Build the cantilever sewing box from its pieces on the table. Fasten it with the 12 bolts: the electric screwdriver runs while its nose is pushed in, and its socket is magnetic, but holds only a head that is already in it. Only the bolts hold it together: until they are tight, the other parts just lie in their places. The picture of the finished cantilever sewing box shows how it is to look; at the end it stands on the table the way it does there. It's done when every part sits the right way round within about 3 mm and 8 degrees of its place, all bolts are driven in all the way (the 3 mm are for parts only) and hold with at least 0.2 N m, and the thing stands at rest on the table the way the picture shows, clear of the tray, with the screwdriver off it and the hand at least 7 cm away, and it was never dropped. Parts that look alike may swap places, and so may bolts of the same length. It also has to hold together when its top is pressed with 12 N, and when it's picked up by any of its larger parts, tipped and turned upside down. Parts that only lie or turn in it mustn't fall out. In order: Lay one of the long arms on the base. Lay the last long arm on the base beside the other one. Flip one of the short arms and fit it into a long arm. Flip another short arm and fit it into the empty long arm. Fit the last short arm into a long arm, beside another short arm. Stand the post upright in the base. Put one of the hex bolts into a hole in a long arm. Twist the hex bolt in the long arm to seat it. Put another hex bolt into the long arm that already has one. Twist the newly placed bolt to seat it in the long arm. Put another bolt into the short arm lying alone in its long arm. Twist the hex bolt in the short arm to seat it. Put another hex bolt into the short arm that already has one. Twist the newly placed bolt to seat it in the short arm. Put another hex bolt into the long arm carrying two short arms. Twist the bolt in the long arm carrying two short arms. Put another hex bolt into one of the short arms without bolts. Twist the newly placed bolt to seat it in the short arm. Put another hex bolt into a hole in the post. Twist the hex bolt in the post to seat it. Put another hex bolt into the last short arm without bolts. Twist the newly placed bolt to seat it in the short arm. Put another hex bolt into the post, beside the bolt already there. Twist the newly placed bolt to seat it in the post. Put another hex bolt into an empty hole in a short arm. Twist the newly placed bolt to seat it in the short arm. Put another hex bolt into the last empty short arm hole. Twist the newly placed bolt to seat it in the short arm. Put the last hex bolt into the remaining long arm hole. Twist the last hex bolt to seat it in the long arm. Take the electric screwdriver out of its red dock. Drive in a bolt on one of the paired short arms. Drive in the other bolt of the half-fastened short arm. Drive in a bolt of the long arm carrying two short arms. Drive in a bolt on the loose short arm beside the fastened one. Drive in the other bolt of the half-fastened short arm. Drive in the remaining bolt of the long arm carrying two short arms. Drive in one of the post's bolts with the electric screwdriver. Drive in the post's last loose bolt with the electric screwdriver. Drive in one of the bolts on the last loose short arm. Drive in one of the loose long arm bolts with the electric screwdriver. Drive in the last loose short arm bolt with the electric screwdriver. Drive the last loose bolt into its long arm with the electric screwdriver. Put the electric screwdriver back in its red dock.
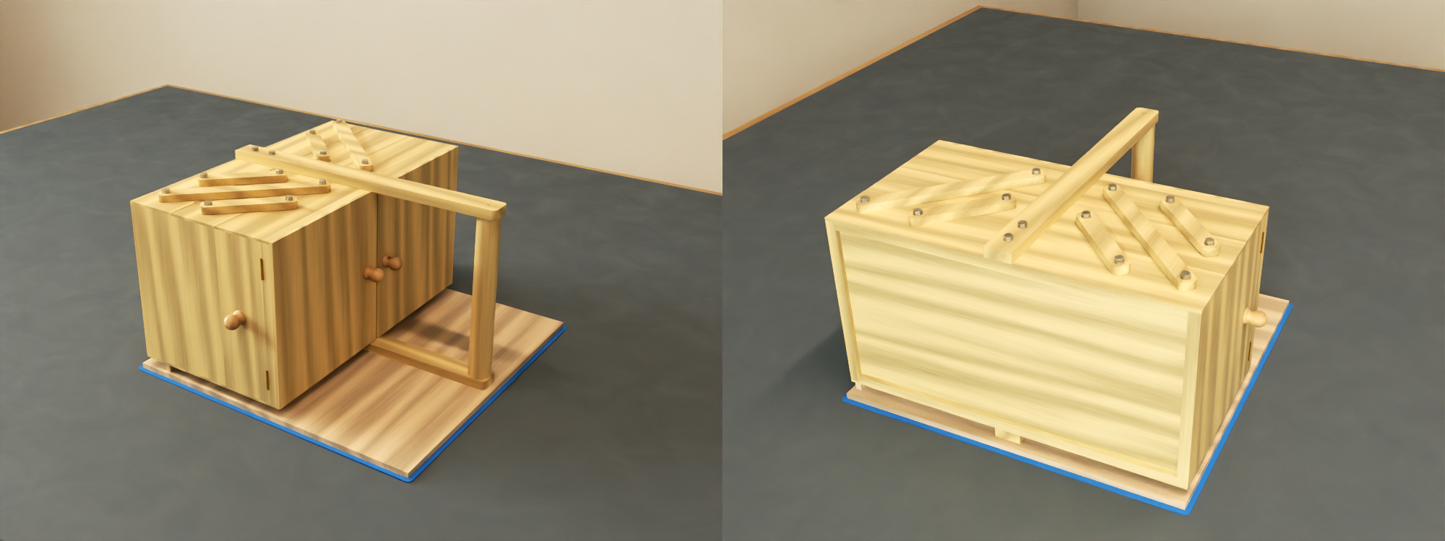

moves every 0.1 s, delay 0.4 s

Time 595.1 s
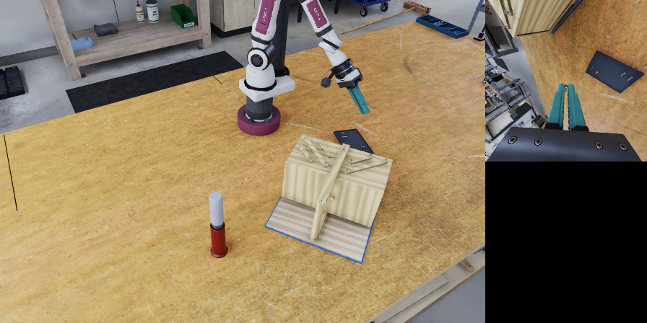C542 R601675507554575462468560573006

R473493461476499526500
R472494463479500528500
R472496465481500529500
R472499467483502531500
R472500469486503532500
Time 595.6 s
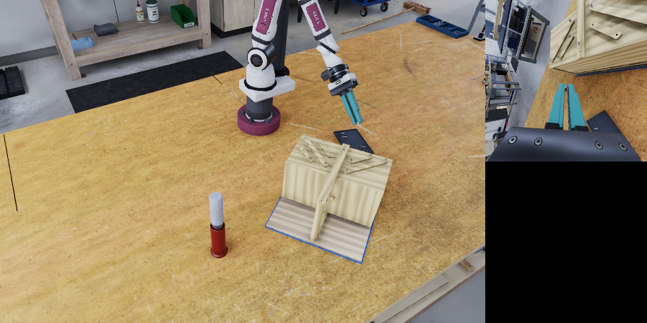C542 R588670484535563430437571532006

R473503473490504532500
R475505476493505531500
R480509481496505524500
R485513487498504516500
R491514493499502509500
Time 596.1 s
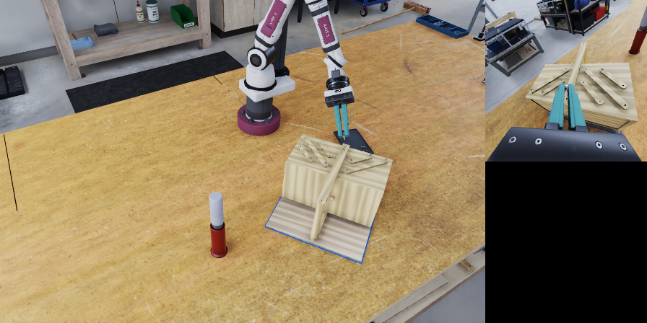C542 R572669466501549413407532517006

R497512498
R500507500
R500503500501500500500
hold
hold
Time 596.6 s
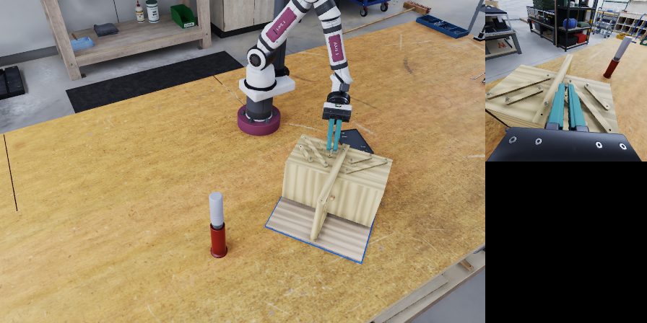C542 R564675458481541411402501522006

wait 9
R500500501500500501500
R500500502501500502500
R500501501
hold
R500501500
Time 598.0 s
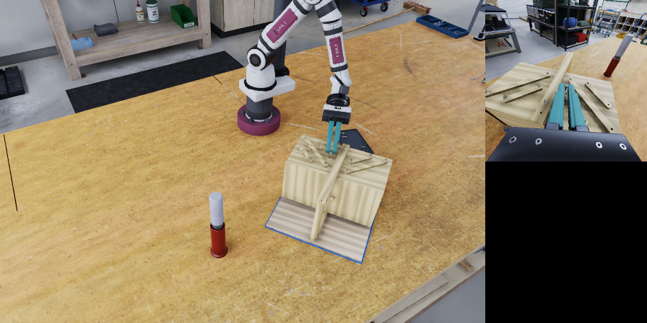C542 R564676458480542411402501522006

hold
R500501500
R500502500
hold
R500501500
R500502500
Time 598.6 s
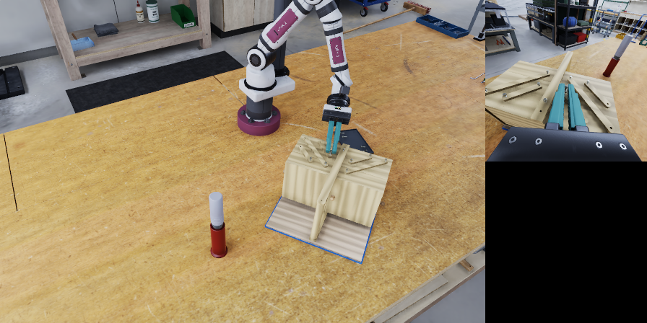C542 R564677459480543412402499522006

hold
hold
hold
hold
hold
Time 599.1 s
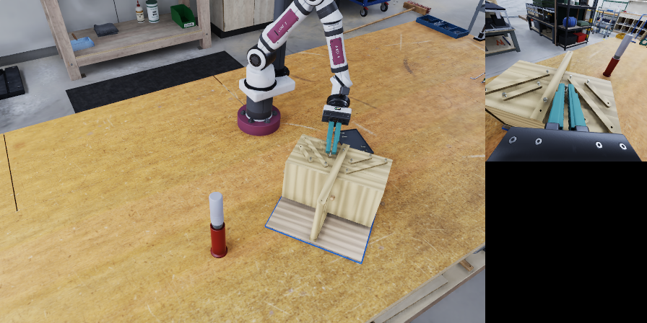C542 R564677459480542412402500522006

hold
R500501500
R500498500
R500497500
hold
R500499500
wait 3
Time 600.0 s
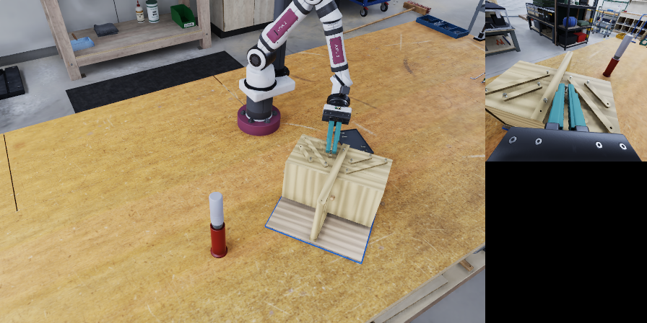C542 R564676459480543412402499522006

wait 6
R500500501
hold
R500501500
hold
R500501500
R500502501
hold
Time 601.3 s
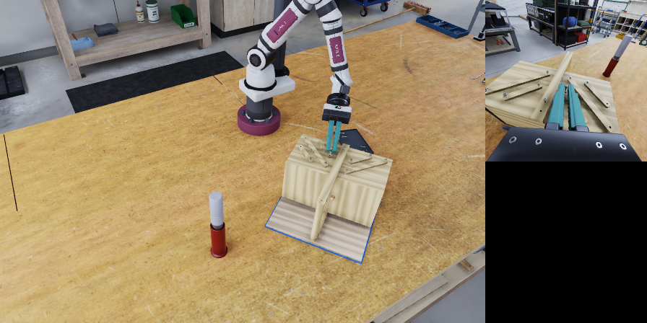C542 R564676459480543412402499522006

R500501500
R500502499
hold
R500502500
hold
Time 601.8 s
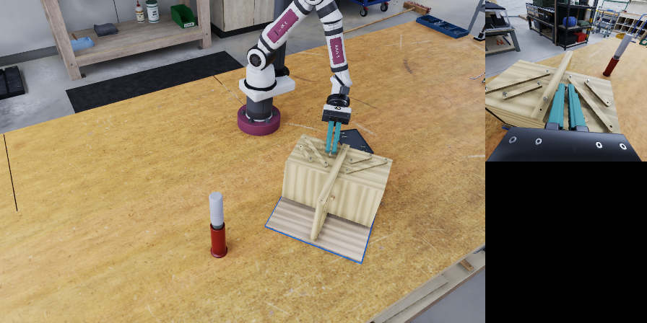C542 R564677459480542412402499522006

hold
hold
hold
hold
hold
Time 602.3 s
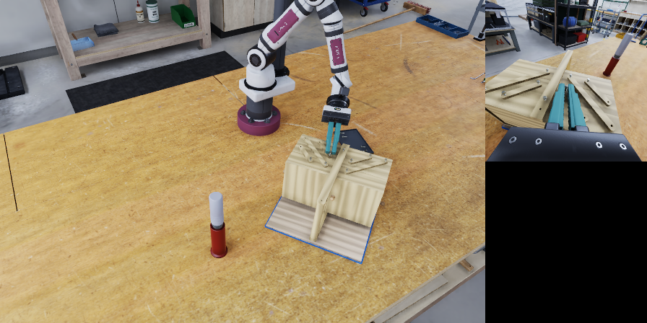C542 R564678459480543412402499522006

hold
hold
R500500500500500500515
R500500500500500500507
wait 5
R500495500500499499500
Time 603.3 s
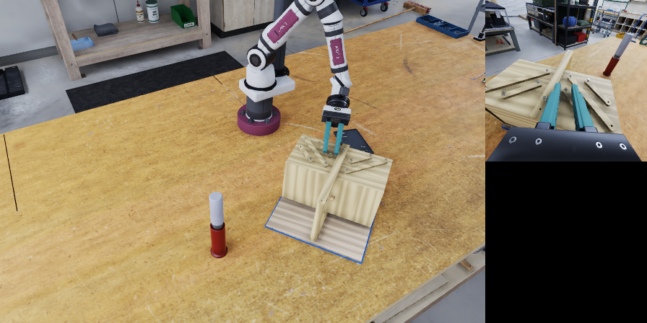C542 R564678459480543412402499522021

R500490500501498498500
R499492500505495496500
R499497500508492493500
R500499501510491490500
R500500501511491489495
R499500501511491489500
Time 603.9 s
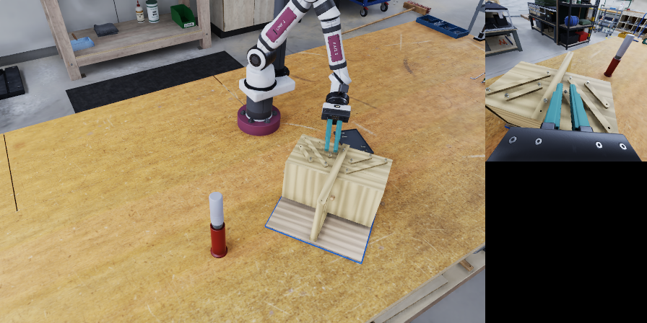C542 R564675459483545412402501519013

R499500501512491489500
R499501502513492490500
R500501502514492491494
R500500502514492493500
R500500502514491494500
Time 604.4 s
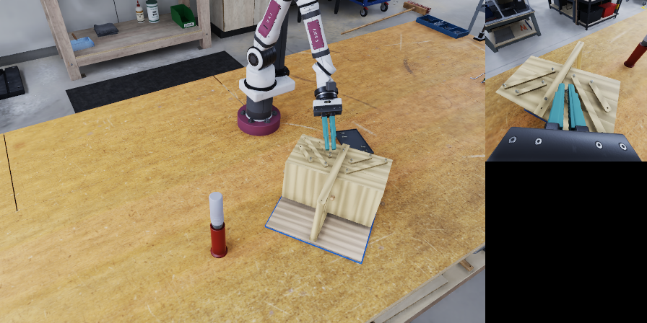C542 R564675459508562422402518504006

R501500502515491496500
R498501502515491499500
R498501502515490502500
R499501502514489505500
R499502502513488506500
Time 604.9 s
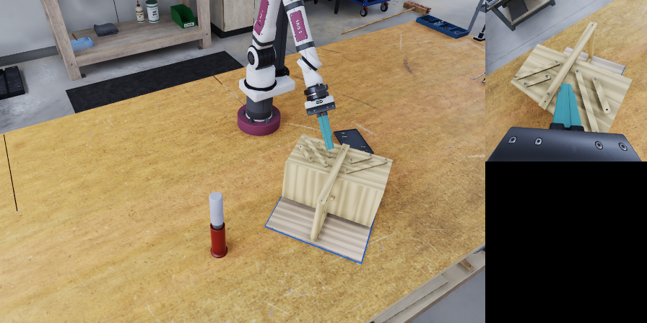C542 R563675460529577444405532496000

R499501501513488507500
R500500501511488509500
R500501501510488511500
R499501501509489512500
R499500501508489512500
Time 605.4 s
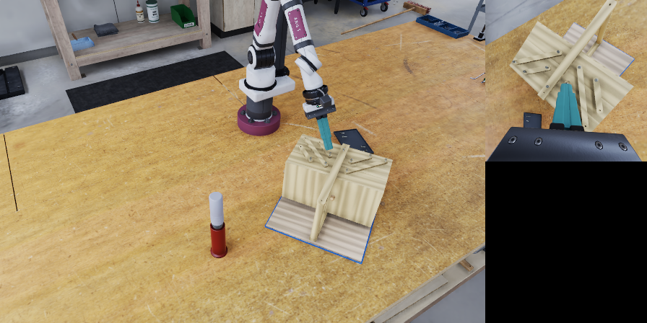C542 R563675461531591473405528485000

R500500502507490512500
R500501501506491512500
R500501500504492510500
R500500501503495507500
hold
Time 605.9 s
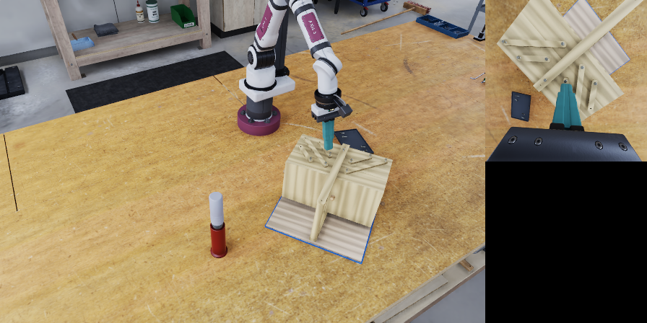C542 R562674461514599495406511467000

R500500500500499501500
hold
hold
hold
hold
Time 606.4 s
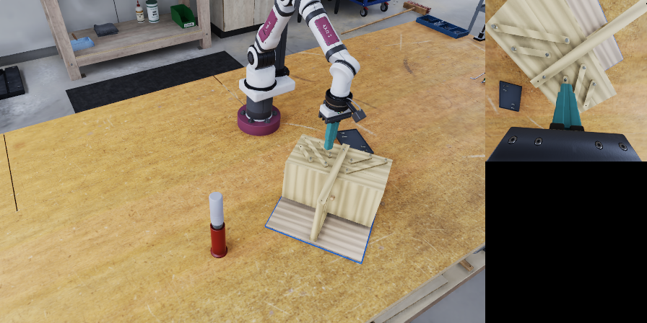C542 R562675461500600502409501459000

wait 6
R501501499
R504503494
R506504492
R504503495
R502503498500500499500
hold
R500502500
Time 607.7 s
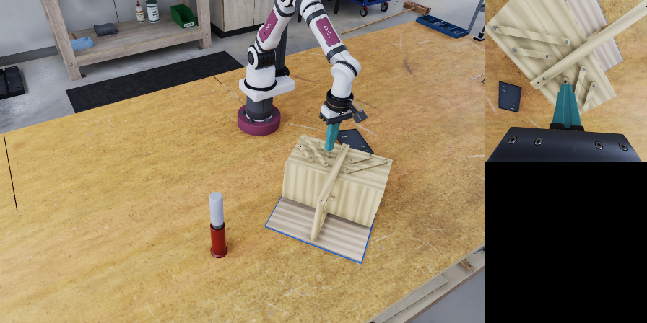C542 R563675460500600501409501458000

R499502500
R499502500
hold
hold
hold
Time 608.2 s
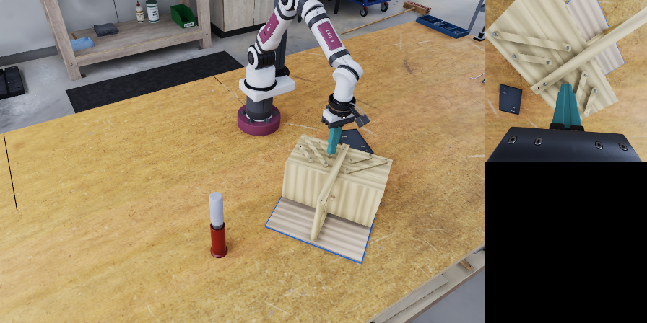C542 R564677459501600502409501458000

R500502500500493500500
R500502500500473500500
R500502500500455500500
R500502500500448500500
R500502500500447501500
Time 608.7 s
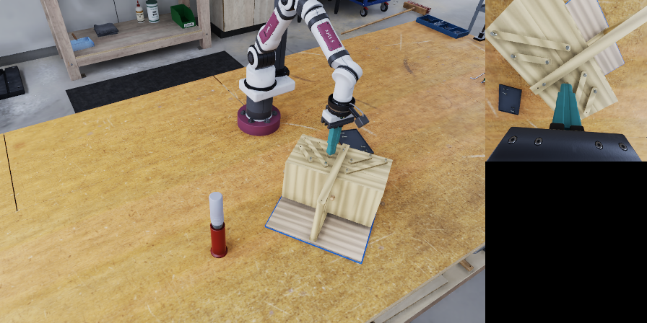C542 R564677459501600501410501457000

R500502501500447501500
R500502501501446500500
R500502500501447500500
R500502500500447500500
R500502500500447500500
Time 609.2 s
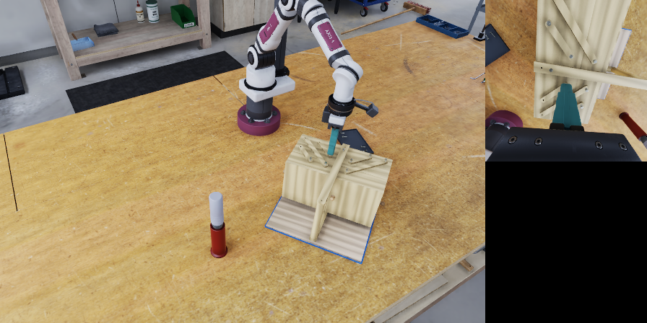C542 R564677458499600501474500403000

R500501500501446500500
R500502500501447500500
R500502500500447500500
R499502500500447500500
R500502500500447500500
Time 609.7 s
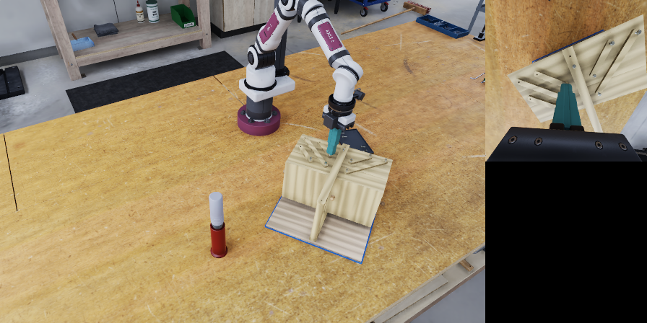C542 R564677458498600499568501426000

R500502500500447500500
R500502501500453501500
R499502501500473501500
hold
R500502500
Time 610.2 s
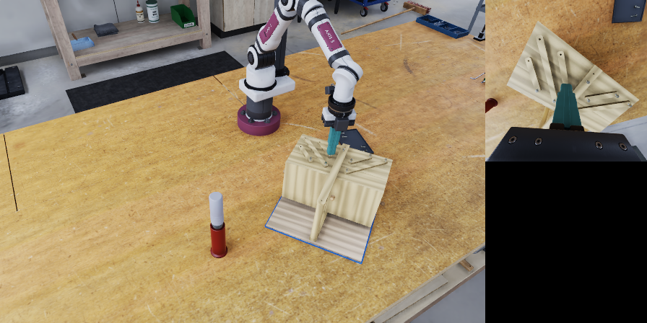C542 R565677458500600498600501508000

R500502500500500500500
hold
hold
hold
hold
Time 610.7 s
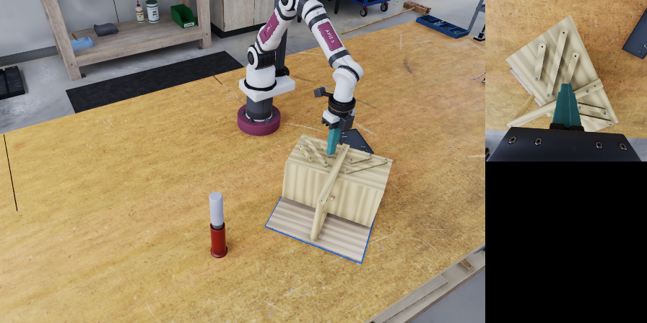C542 R565677458500600498587501550000

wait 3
R500502500500507500500
R500502500500527500500
R500502500500545500500
R500502500500552500500
R500502500500554500500
R500502500500554500500
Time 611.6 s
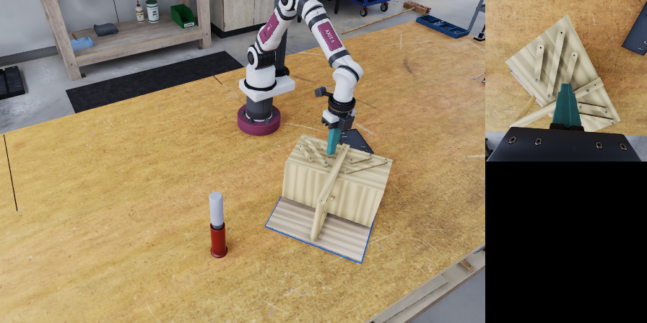C542 R565677458500600498591501541000

R500502500500554500500
R500502500500553500500
R500502501500553500500
R500502500500554500500
R500502500500554500500
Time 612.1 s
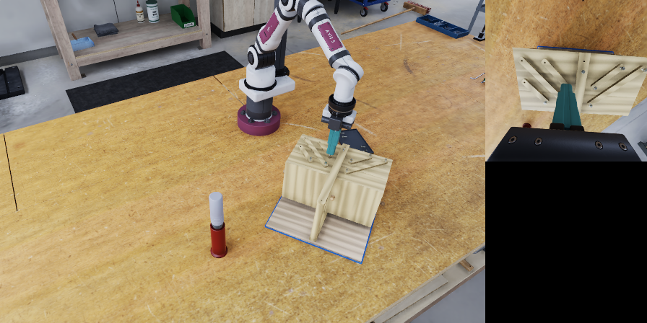C542 R564677458498600499584501446000

R500502500499554500500
R500502500499553500500
R500502500500554500500
R500502500500554500500
R500502500500554500500
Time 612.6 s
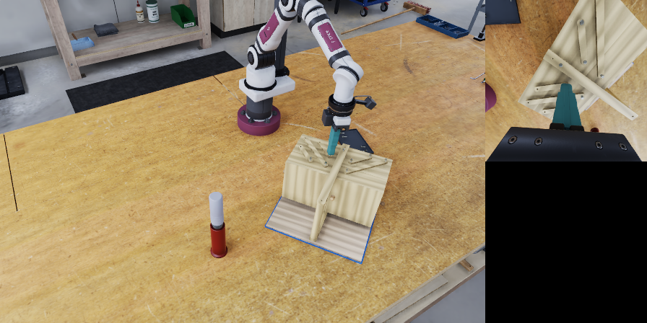C542 R564677458498600501499501400000

R500502501500554500500
R500502501499553500500
R500502500499553500500
R500502500500554500500
R500502500500554500500
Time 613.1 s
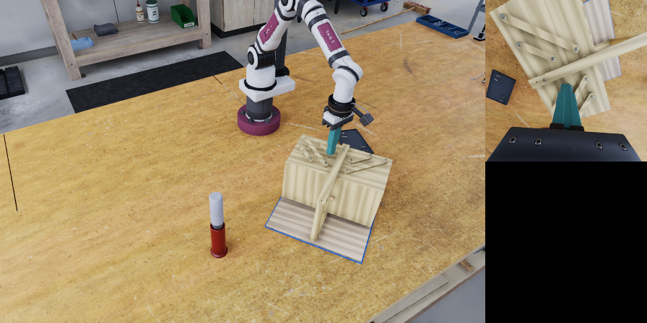C542 R564677459500600502414501448000

R501502500500553500500
R501502500500553500500
R500502500500554500500
R500502500500554500500
R500502500500554500500
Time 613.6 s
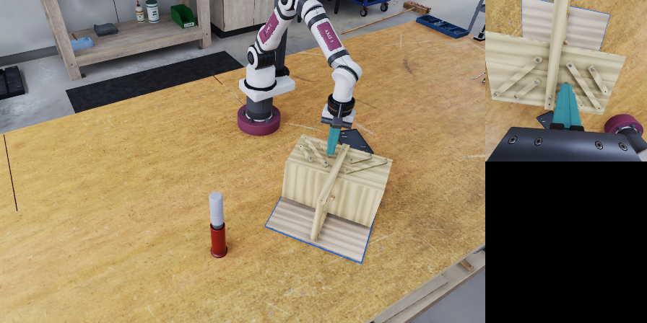C542 R564677459502600500411501545000

R501502500500554500500
R501502500500554500500
R500502500500547500500
R500502500500526500500
R500502500501508500500
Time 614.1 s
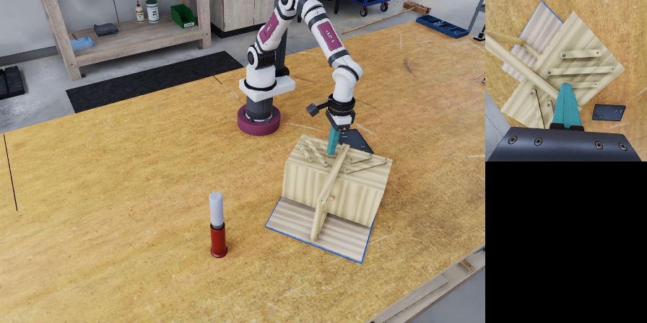C542 R565677459502600499492502600000

hold
hold
hold
hold
hold
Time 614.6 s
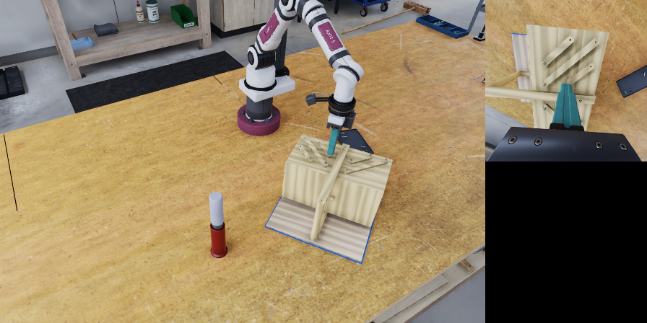C542 R565677458501600498544501590000

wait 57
R502495502
R504486505500500499500
R512480515499496498500
R521481527499492496514
R528486535500490495508
R532492539500489494513
R533497541500488494500
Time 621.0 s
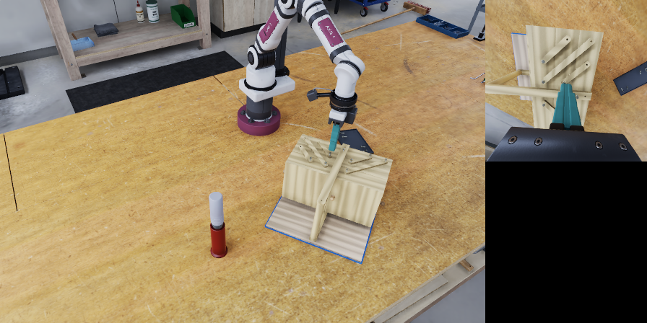C542 R567673460502600498543501590000

R533502541500488494500
R533508541500488494500
R533512541500488494500
R531517539500489494500
R529522537500489494500
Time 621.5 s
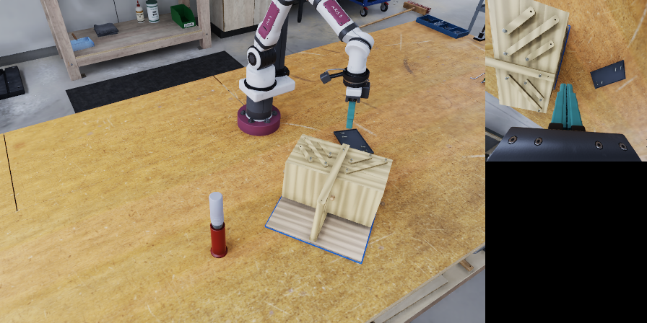C542 R583668481511599497524500597007

R527528535501489494500
R525533532501490495500
R522538528500492495500
R519543523500493495500
R515545518500494496500
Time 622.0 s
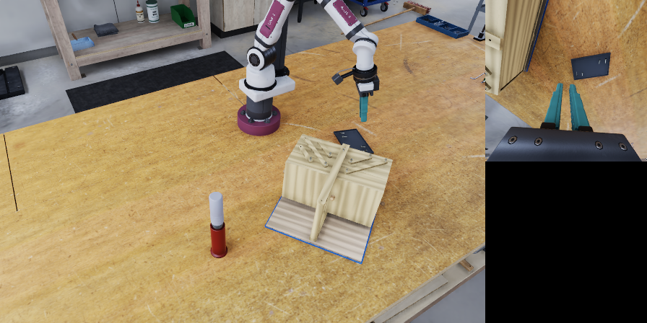C542 R599677502522598499503501600013

R511547514
R506545509500498498500
R503540504
R501530502
R501519501
